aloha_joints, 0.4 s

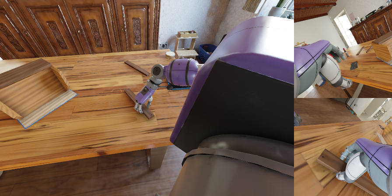R joints 28 72 -21 90 110 -60 -81, 389 -379 30, 0 0 -100, 33 95 0, 30, tips 14 24 124, 24 69 125, 5 69 125, -10 43 56. L joints 35 65 12 121 54 -56 28, 539 350 340, 52 -13 -85, -85 0 -52, 59, tips 15 -10 124, 24 -84 125, 6 -84 125, -10 -40 66. Torso joints 428. Base. Head -53 47. Camera 135 -64 549, 41 -55 -73, -80 -60 0
[0.605, 1.131, 0.218, 2.116, 0.944, -0.969, 0.494, 0.62, 0.015, -0.010, 0.124, 0.024, -0.084, 0.125, 0.006, -0.084, 0.125, -0.010, -0.040, 0.066, 0.491, 1.252, -0.366, 1.565, 1.911, -1.055, -1.410, 0.32, 0.014, 0.024, 0.124, 0.024, 0.069, 0.125, 0.005, 0.069, 0.125, -0.010, 0.043, 0.056, 0.428, 0.000, 0.000, 0.000, -0.931, 0.817]

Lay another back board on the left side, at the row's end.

[0.606, 1.131, 0.217, 2.115, 0.944, -0.969, 0.494, 0.62, 0.015, -0.009, 0.125, 0.024, -0.084, 0.126, 0.006, -0.084, 0.125, -0.010, -0.041, 0.066, 0.442, 1.314, -0.283, 1.691, 2.022, -1.010, -1.331, 0.17, 0.018, 0.060, 0.110, 0.021, 0.048, 0.119, 0.005, 0.050, 0.118, -0.010, 0.042, 0.056, 0.428, 0.000, 0.000, 0.000, -0.931, 0.817]
